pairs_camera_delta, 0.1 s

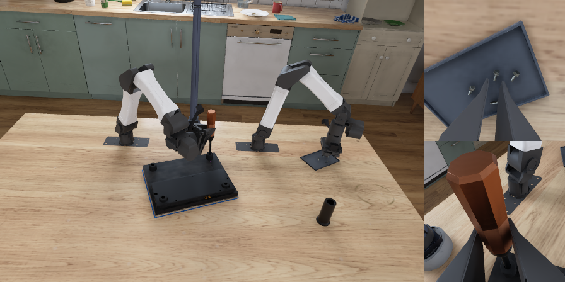R -7 -51 1212, 64 -7 77, 71 44 -55, 31. L 502 57 1376, -5 81 58, 99 14 -11, 14. Camera 850, 5 -81 -58

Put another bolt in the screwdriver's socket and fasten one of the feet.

R: position x=+0 y=+0 z=+0 grip=-10 | L: position x=+0 y=+0 z=+0 rotation rx=+0.0 ry=+0.1 rz=+0.0 grip=-1
